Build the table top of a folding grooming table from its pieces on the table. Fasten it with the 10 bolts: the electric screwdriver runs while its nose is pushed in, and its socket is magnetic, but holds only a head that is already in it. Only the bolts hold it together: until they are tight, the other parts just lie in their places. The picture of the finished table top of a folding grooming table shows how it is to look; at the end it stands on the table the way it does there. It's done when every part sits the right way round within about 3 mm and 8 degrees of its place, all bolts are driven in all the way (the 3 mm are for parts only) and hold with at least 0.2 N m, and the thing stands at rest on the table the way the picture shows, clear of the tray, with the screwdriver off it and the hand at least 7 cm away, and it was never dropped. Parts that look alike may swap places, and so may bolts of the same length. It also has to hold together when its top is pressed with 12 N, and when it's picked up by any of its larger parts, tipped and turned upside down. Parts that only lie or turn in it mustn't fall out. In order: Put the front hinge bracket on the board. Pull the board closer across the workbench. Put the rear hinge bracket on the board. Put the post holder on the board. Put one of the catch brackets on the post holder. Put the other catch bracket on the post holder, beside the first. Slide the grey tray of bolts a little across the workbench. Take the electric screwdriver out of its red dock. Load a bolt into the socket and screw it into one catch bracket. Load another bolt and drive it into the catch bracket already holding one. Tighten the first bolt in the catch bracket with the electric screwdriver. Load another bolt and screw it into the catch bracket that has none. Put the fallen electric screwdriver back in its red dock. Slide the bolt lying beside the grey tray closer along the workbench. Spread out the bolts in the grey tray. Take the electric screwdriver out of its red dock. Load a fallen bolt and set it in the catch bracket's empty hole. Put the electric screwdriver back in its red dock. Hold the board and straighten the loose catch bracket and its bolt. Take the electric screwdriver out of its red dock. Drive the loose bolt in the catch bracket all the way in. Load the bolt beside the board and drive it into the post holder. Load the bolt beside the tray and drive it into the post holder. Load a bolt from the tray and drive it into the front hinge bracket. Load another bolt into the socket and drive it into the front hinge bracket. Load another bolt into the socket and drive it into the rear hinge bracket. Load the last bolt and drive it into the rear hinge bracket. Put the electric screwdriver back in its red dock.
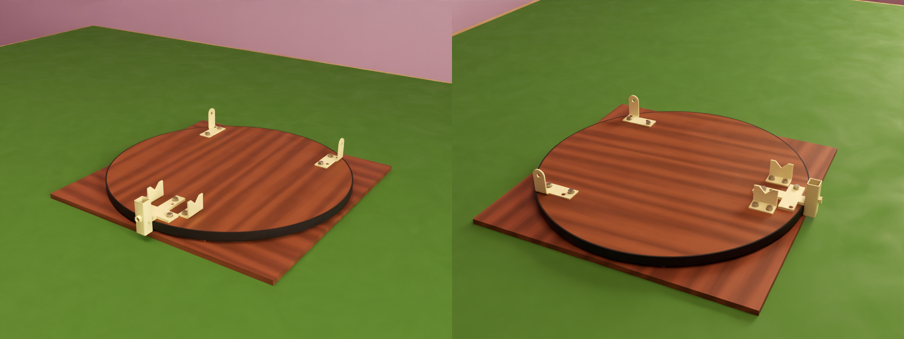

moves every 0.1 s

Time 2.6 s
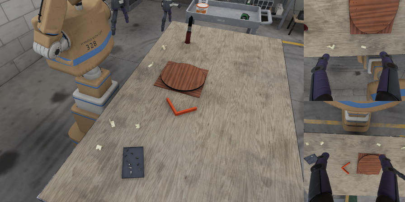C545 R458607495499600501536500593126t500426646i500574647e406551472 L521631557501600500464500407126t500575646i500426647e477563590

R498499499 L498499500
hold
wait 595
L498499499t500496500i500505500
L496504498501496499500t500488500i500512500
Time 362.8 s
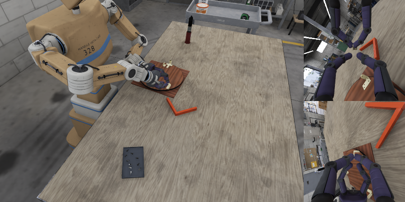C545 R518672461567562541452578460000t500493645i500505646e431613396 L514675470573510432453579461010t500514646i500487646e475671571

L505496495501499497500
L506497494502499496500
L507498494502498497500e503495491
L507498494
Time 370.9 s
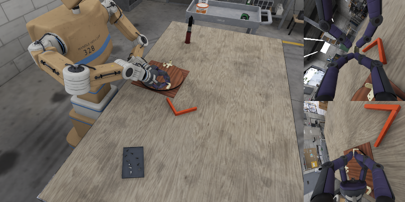C545 R515669459567562541452578460008t500487645i500512646e428611393 L520674465575508434458582462000t500506646i500493646e476669566

R481482490t500499501 L499499502501501498500
R482482491i500501500 L500499505504504495500
R487486494 L501500508507508491500
R492492497e494493496 L502501511509512487500
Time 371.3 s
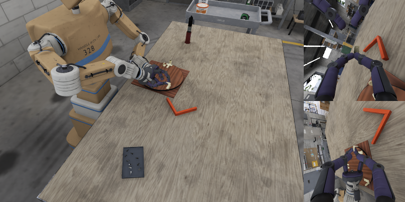C545 R509663455567561541453579460010t500486646i500513646e422607388 L520674467571506430462587469000t500506646i500493646e478667571

L503500514512516483500
L503501517514518479500
L503503519515519477500
L503502519516521476500e520467532
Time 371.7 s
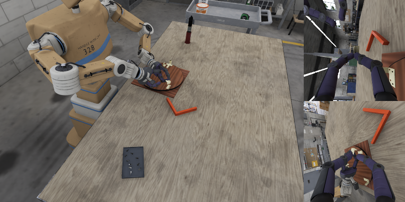C545 R508662455567562541452578460010t500486646i500513646e422606388 L521676474550504414490600499000t500506646i500493646e485657585

L504502520517521476500
L504501520516520476500
L504499520516521475500
L504500519517521475500
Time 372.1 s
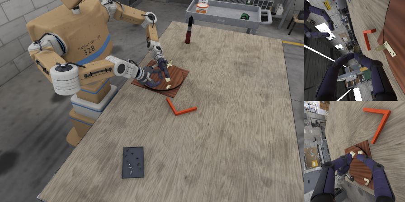C545 R508662455567562541452578460010t500486646i500513646e421606388 L522677482526513404529593520000t500506646i500493646e491643596

L504500518517521476500
L503500518517521476500e510465503
L503500518516520477500
L504499518517520477500
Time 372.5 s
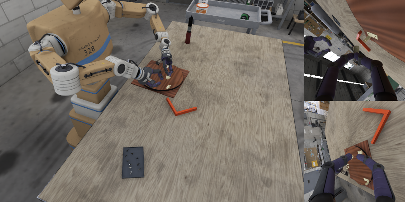C545 R508662455567562541452578460010t500486646i500513646e421606388 L523679490504532405566570527000t500506646i500493646e494629600

L504499517517520478500
L504499517518520479500
L503499517518519479500
L503498516518519479500
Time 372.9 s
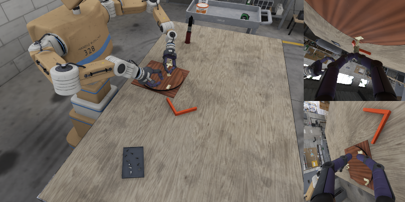C545 R508662455567562541452578460010t500486646i500513646e421606388 L525680497493553415588544520000t500506646i500493646e496615597

L503499516519519480500e503470481
Re501499501 L503500516520519481500e502473479
L502500516521517483500e502477479
L501498517521517483500
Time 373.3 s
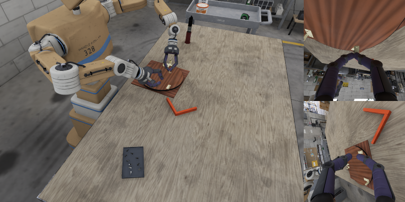C545 R508662455567562541452578460010t500486646i500513646e421605388 L526681506491579440599511500000t500506646i500493646e497603591

L500500516521516484500e500479474
L500501516522515485500e500484472
L500500515523514486500
L501500516523513487500e498485465
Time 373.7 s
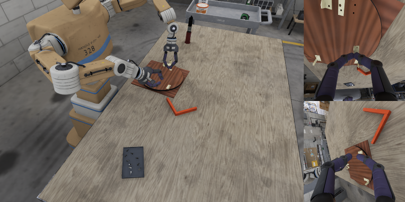C545 R508662455567562541452578460010t500486646i500513646e422605388 L527682515500595470598493479000t500506646i500493646e496594581

L501501516523511488500
L500501516524510489500e497495462
L501501516524508490500
L501502517524506491500
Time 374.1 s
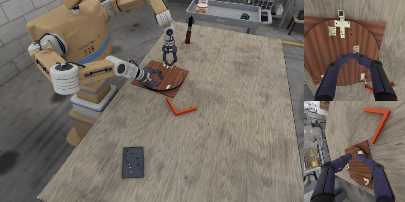C545 R508662455567562541452578460010t500486646i500513646e422605388 L528683523512599503592490463000t500506646i500493646e495591567

L501502517525504492500
L501503517524503493500
L501505516522501494500
L501507514519500494500
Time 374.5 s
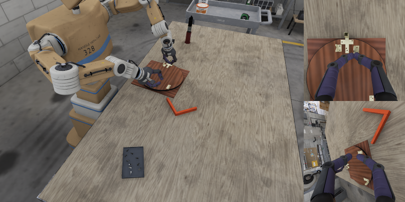C545 R508662454567562541452578460010t500486646i500513646e422605388 L529685531521591535591496458000t500506646i500493646e491592549

L500511510513500496500
R499498501 L499512506508500498500
L499510504
L499506502501500499500
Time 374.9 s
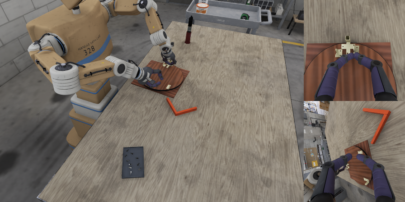C545 R508662454567562541452578460010t500486646i500513646e421605388 L529690533523587544591498458000t500506646i500493646e489599540

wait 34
Li500516492
hold
hold
hold
hold
hold
hold
hold
hold
hold
hold
hold
hold
hold
hold
hold
hold
hold
hold
hold
hold
hold
hold
hold
hold
hold
hold
hold
hold
L499499502498500501500
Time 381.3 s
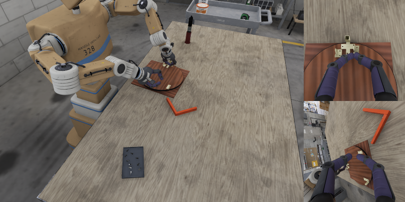C545 R508662454567562541452578460010t500486646i500513646e421605388 L529690533523587544591497458000t500506646i500493646e489599540

L499499502496500503500
L499499502494500504500
L500498502492500505500
L501498502491499506500
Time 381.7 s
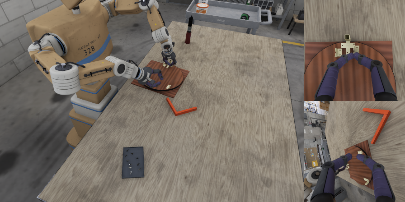C545 R508662454567562541452578460010t500486646i500513646e421605388 L529691533519590538591499458000t500506646i500493646e492597546

L500498502491499506500
L499498501491500506500
L499498502491500506500
L500499502491500506500e507504521
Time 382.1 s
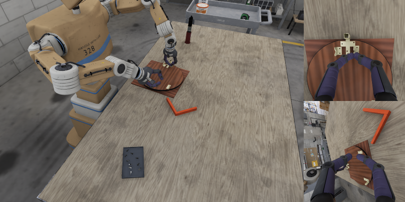C545 R508662455567562541452578460010t500486646i500513646e421605388 L530691533511596526591501458000t500506646i500493646e495596555

L500499502490500505500
L501499503491499505500
L500498502491499506500
L500498502492500506500
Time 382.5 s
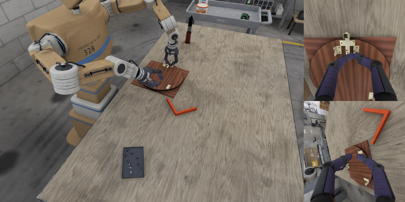C545 R508662455567562541452578460010t500486646i500513646e421605388 L530691534501599510591503459000t500506646i500493646e497597564

L500499501493500504500
L499499501495500503500
Le502507503
hold
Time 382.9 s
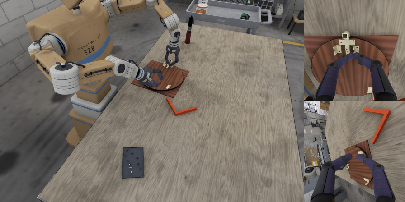C545 R508662455567562541452578460010t500486646i500513646e421605388 L530691534497600503591504458000t500506646i500493646e498598569

hold
hold
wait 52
L499500500
L499501500499501500500
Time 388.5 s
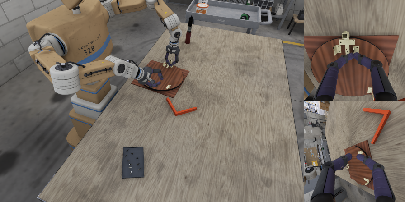C545 R508662455567562541452578460010t500486646i500513646e421605388 L530691533497600503591504458000t500506646i500493646e498599569

L498502500
L498502501
L498502501
L498502500
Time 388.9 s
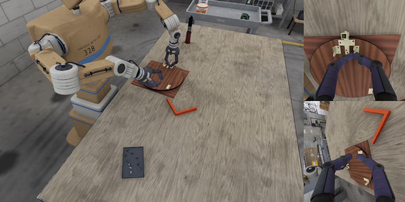C545 R508662455567562541452578460010t500486646i500513646e421605388 L530693533497600502590504458000t500506646i500493646e498600569

L499501500
hold
Li500513494
hold
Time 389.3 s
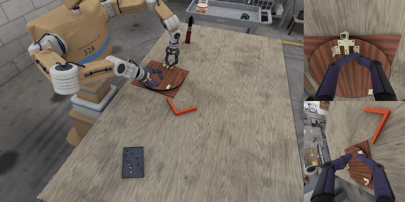C545 R508662455567562541452578460010t500486646i500513646e421605388 L530693533497600502590504458000t500503645i500497645e498600569

hold
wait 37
Lt500491496
hold
hold
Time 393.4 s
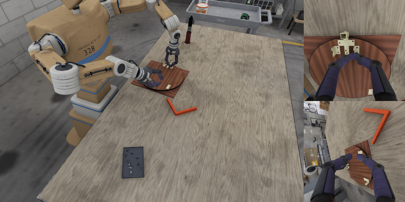C545 R508662455567562541452578460010t500486646i500513646e421605388 L530693533497600502590504458000t500503645i500496645e498600569

hold
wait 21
L498498501
L498497501500501500500
L498498501500502500500
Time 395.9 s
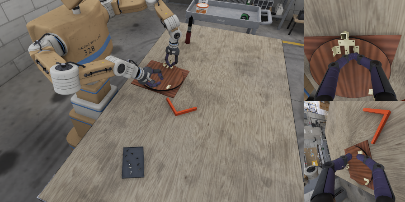C545 R508662455567562541452578460010t500486646i500513646e421605388 L530693533497600502590504457000t500503645i500496645e498600569

hold
L498500501500501500500
L498501501
hold
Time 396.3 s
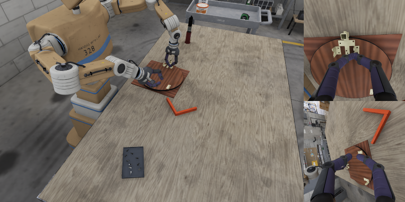C545 R508662455567562541452578460010t500486646i500513646e421605388 L530693534497600502589504456000t500503645i500496645e498600569

Li500513494
hold
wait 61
L499498500
hold
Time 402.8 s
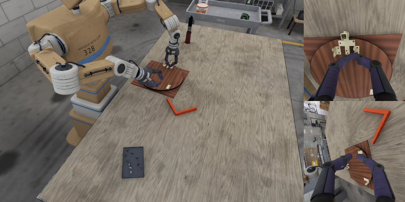C545 R508662455567562541452578460010t500486646i500513646e421605388 L530693534497600502589504455000t500503645i500496645e498600569

L499497500
hold
L499499500
L499501500
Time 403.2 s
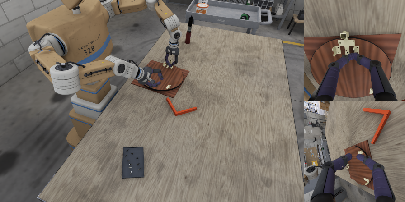C545 R508662455567562541452578460010t500486646i500513646e421605388 L530693533497600502589504455000t500503645i500497645e498600569

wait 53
Li500513493
hold
hold
hold
hold
hold
hold
hold
hold
Lt500493496i500512494
Lt500497499i500505498
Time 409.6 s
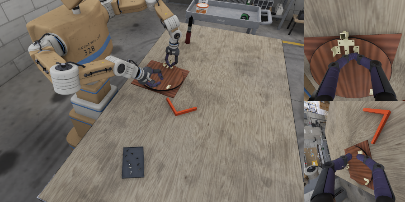C545 R508662455567562541452578460010t500486646i500513646e421605388 L530693533497600502589504455000t500503645i500497645e498600569

Lt500501500i500499500
Lt500503500i500497500
Lt500504500i500496500
Lt500511500i500490500
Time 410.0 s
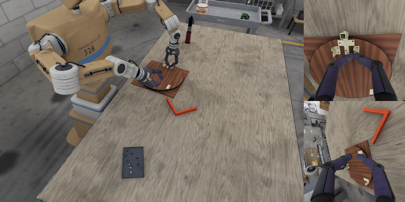C545 R508662455567562541452578460010t500486646i500513646e421605388 L530693533497600502589504455000t500506645i500494645e498600569

Lt500510501
Li500493501
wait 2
Lt500501500
Li500499500
hold
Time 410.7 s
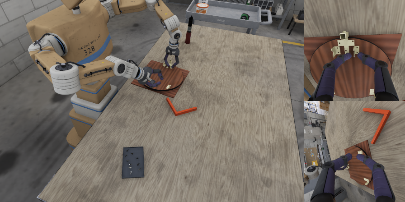C545 R508662455567562541452578460010t500486646i500513646e421605388 L530693533497600502589504455015t500516646i500484646e498600569

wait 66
L499498501
L499495501
L499491501
L498487501
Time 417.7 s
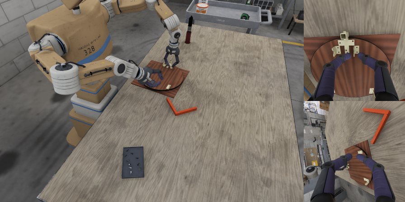C545 R508662455567562541452578460010t500486646i500513646e421605388 L530692533497600502589504455015t500516646i500484646e498599569

L498484500
L499481500
L499482500
L498485500
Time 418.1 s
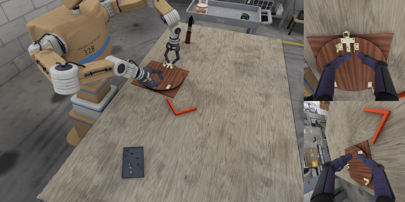C545 R508662455567562541452578460010t500486646i500513646e421605388 L530685533497600502589504456015t500516646i500484646e497595569

L499489500
L499494501
hold
hold
hold
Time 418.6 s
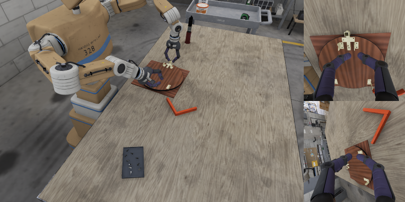C545 R508662455567562541452578460010t500486646i500513646e421605388 L530682533497600502589504456015t500516646i500484646e496594569

hold
R498496501e500506499 L498496500
R498490501 L498489500
R499482500e499501499 L498481500e501491498
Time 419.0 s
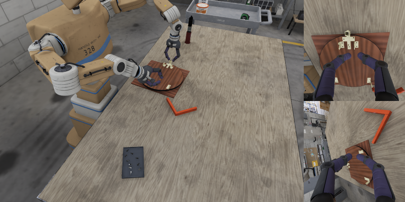C545 R508660455567562541452578460010t500486646i500513646e421606387 L530679533497600502589504455015t500516646i500484646e496593569

R499474500 L499475501e502486498
R499470500e499490501 L499471501e502480497
R499471501 L498471501e502479496
R499474500e500490502 L498473500e503481495
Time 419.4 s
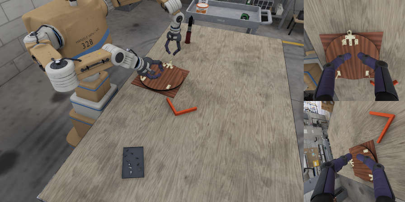C545 R508647455567562541453578460010t500486646i500513646e421601387 L530667533497600502589504455015t500516646i500484646e496584570

R499476501 L499477500e503484495
R499483500e500497503 L499483500e504490496
R499491501 L498491501
Re500508502
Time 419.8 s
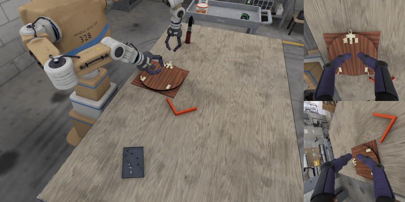C545 R508642455567562541452578460010t500486646i500513646e421599388 L530662533496600502589504456015t500516646i500484646e496579569

Le503504497
R499497500
hold
hold
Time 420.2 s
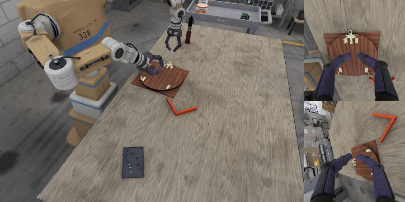C545 R508642455567562541452578460010t500486646i500513646e420600388 L530662533496600503589504456015t500516646i500484646e497580569

hold
hold
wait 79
R498500498501501500500t500491500i500509500
R497503492503504503500t500479500i500521500
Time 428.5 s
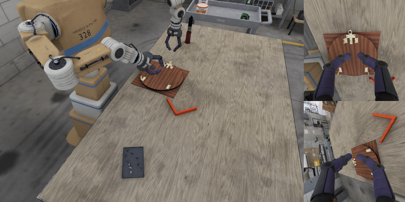C545 R508642454567561541452579461013t500485646i500514646e420600388 L530661533497600502589504455015t500516646i500484646e497580569

R495507484505507506500t500477500i500524500
R493512473508512509500
R492516465510517512500
R492520461512520514500
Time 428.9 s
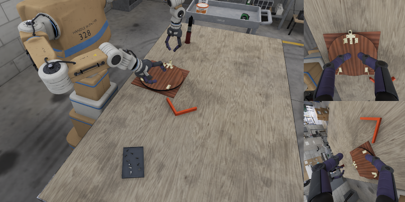C545 R506647443566566537437575480058t500462646i500537647e415602384 L530661533497600502589504455015t500516646i500484646e497580569

R492522458513522515500
R491522457512522514500
R491522456512523514500
R491522456512524513500
